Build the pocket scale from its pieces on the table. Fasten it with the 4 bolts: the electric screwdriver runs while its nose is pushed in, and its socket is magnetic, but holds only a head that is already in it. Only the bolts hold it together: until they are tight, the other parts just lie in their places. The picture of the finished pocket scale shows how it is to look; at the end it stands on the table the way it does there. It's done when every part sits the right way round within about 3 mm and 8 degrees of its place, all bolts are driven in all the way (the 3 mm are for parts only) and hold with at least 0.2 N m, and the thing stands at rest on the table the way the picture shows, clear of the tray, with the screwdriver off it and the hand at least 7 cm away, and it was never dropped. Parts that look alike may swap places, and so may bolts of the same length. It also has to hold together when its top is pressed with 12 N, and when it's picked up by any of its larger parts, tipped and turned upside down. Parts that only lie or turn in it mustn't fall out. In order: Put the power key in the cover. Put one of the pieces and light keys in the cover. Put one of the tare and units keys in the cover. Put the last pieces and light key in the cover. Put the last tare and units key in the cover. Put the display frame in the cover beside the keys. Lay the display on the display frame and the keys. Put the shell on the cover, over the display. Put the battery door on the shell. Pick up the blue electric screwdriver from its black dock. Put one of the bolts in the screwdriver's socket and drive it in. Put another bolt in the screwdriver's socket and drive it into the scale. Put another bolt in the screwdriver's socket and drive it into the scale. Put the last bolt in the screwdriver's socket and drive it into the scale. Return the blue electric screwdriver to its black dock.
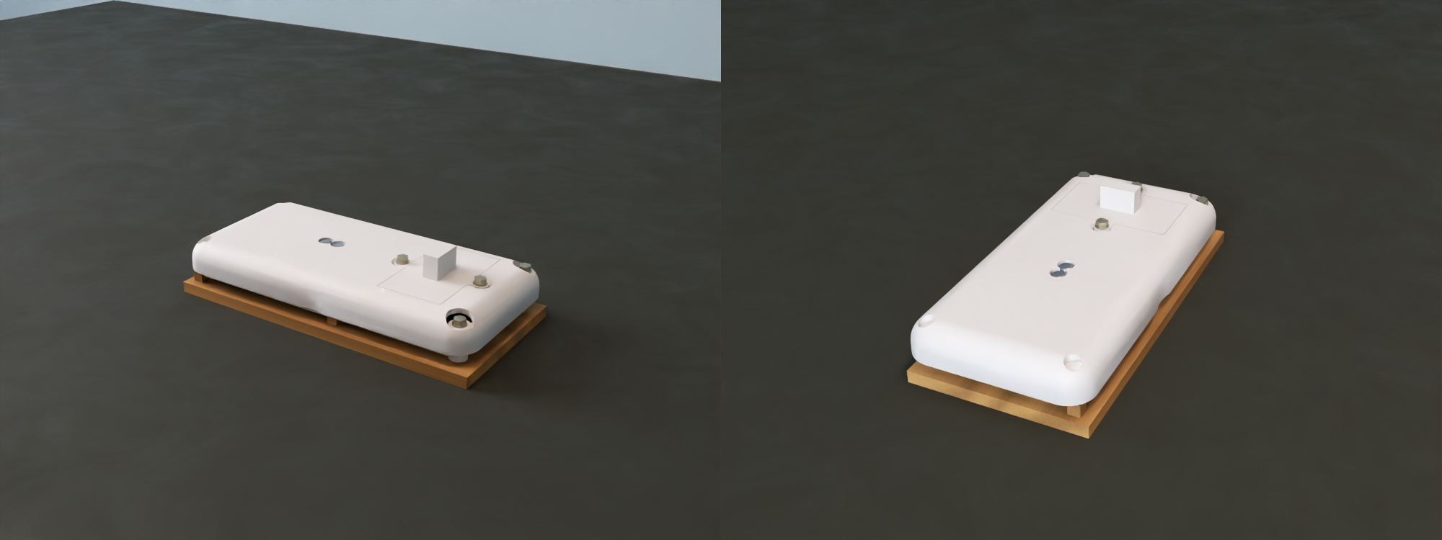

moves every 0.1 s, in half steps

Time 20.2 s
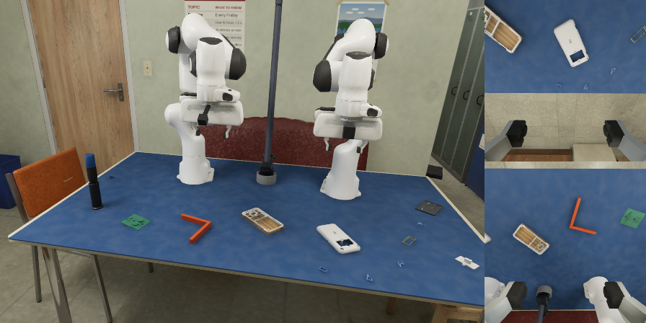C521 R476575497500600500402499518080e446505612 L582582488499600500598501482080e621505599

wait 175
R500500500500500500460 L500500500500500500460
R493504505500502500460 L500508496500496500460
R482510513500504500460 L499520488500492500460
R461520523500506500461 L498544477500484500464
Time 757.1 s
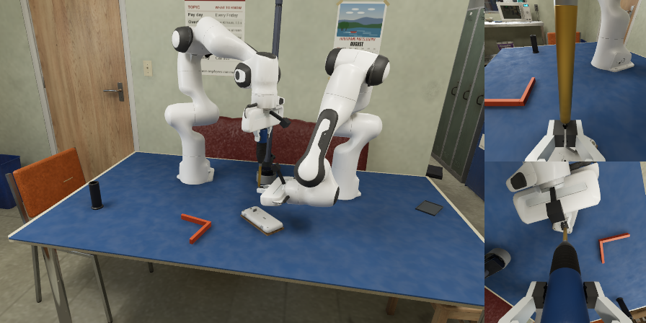C521 R519586525500600499435499424037e450505620 L518636526410513542543500591002e601521543

hold
hold
hold
L500500500
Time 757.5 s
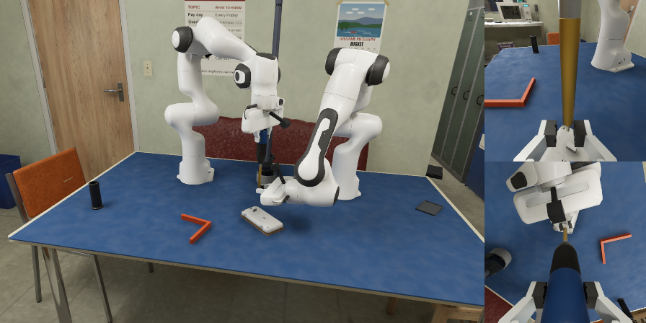C521 R519587526500600500435500424037e450505620 L518635526410513542543500590017e601521543

hold
hold
hold
hold
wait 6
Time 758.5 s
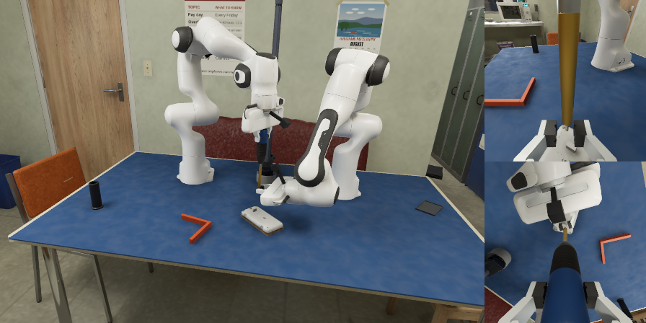C521 R520586525500600499435500424037e450505620 L518635526410513542543500591017e601521543

hold
hold
hold
hold
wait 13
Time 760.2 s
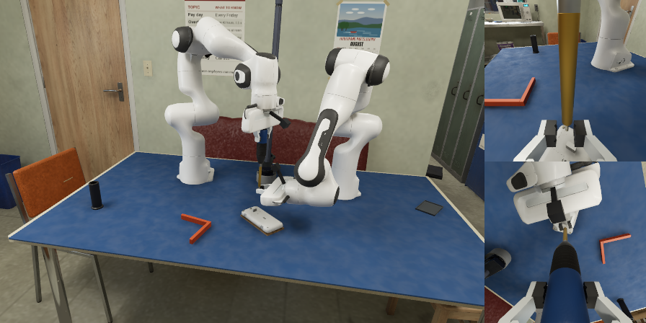C521 R519586525500600499435500424037e450505620 L518635526410513542543500591017e601521543

hold
L509498496
L522498488
R498506499 L538498479499500497500
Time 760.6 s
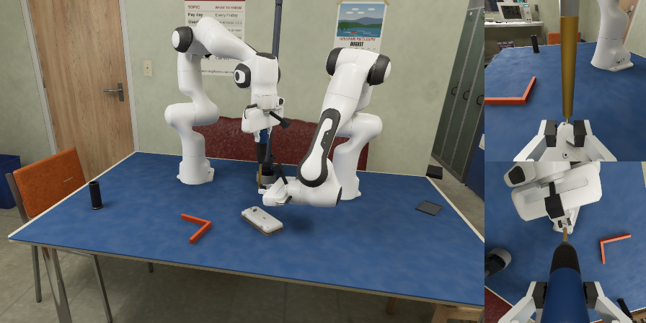C521 R520586525501600499435500424037e450505620 L521635525410513542542500591017e602521543

R497520501 L548502472497500492500
R496542500 L545518469490500479500
R495558502 L534536468483500462490
R495562502 L525548468478502451500
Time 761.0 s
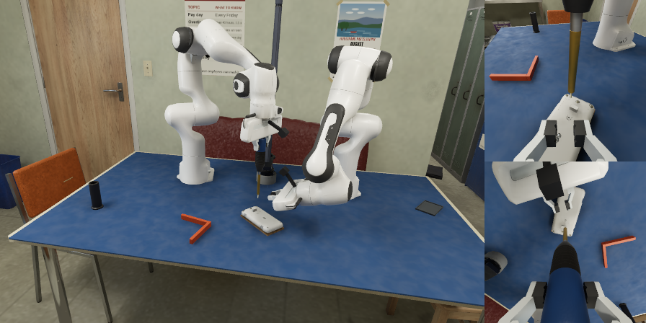C521 R519596526500600500435500424037e451505618 L530640518415534540542500591010e604519546

R495556502 L518554469475502447500
R496546500 L515556470473500446500
R497538501 L514554469474500449500
R499526502 L512548472479500458500
